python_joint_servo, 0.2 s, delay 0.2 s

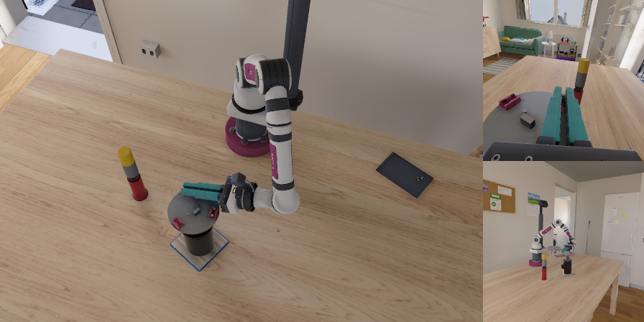R joints -30 43 104 -101 114 -68, 374 -37 221, 9 -98 -19, -100 -9 1, 6. Camera 844 283 1118, -54 -20 -82, -34 94 -1
arm.servo_j([-0.519, 0.759, 1.812, -1.769, 1.995, -1.181])
arm.gripper.move(0.006)

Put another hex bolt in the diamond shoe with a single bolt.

arm.servo_j([-0.519, 0.768, 1.811, -1.764, 1.988, -1.170])
arm.gripper.move(0.000)
